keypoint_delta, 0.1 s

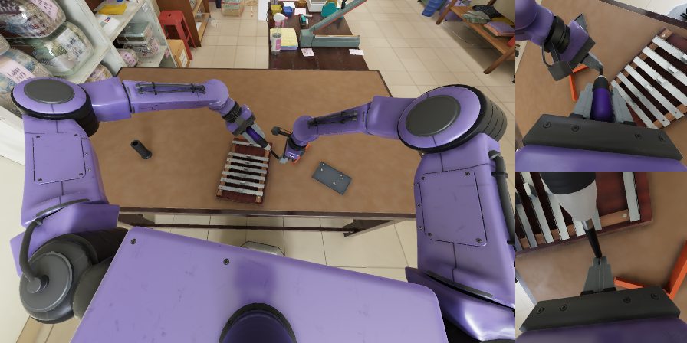R 109 632 403, -25 97 6, 24 0 97, 2. L -1 520 430, 61 78 -13, -76 53 -38, 31. Base. Camera 688, 0 88 48, 100 0 0

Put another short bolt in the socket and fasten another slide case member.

R499498497501500505499500496 L500500500510494502494504495 B500500500
